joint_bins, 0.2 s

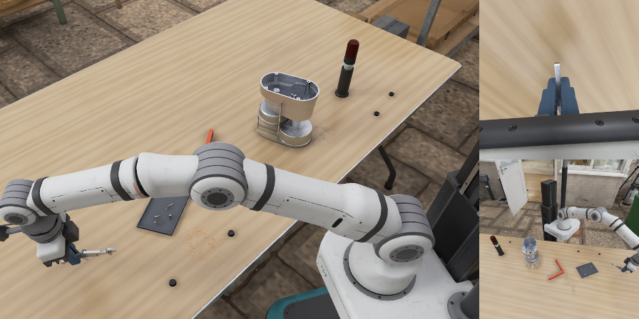R joints 15 60 47 -2 81 -13, 732 -187 824, -15 0 -99, -2 -100 1, 5. Torso joints 380. Base. Camera 508 372 1679, -19 -65 -74, -96 27 1

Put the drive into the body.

135 102 161 130 113 132 0 128 128 128 128
